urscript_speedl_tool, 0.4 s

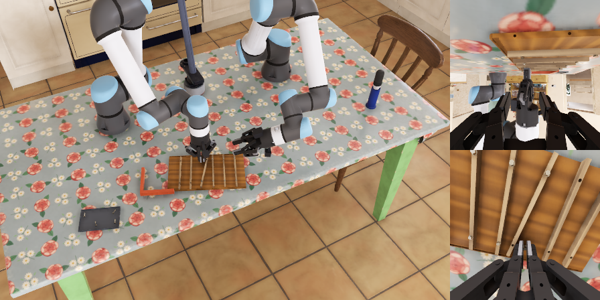R -114 1348 1213, 0 100 -1, -96 0 -29, 5. L 34 1298 1221, -93 37 0, 0 -1 -100, 48. Camera 2151, -1 73 68, 100 1 0

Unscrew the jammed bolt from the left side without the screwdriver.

speedl(in_tool([0.001, 0.001, -0.015, 0.00, 0.00, 0.00]), a=5) # right
rq_move(254) # right
speedl(in_tool([0.000, 0.000, 0.000, 0.00, 0.00, 0.00]), a=5) # left
rq_move(112) # left
